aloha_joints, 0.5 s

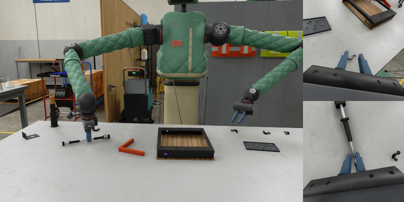R joints 69 58 -97 89 -100 78 -85, 718 -482 21, -21 -9 -97, -86 -46 23, 15. L joints 29 83 -82 132 -12 -19 68, 465 311 61, 57 -52 -64, -67 -74 0, 31. Torso joints 778. Camera 1870 -36 475, -97 -10 -21, -10 99 0
[0.500, 1.442, -1.431, 2.312, -0.212, -0.335, 1.184, 0.28, 1.199, 1.021, -1.694, 1.556, -1.738, 1.353, -1.480, 0.13, 0.778]

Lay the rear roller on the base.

[0.505, 1.442, -1.434, 2.312, -0.201, -0.335, 1.176, 0.28, 1.061, 1.237, -1.626, 1.756, -1.910, 0.681, -1.430, 0.13, 0.776]
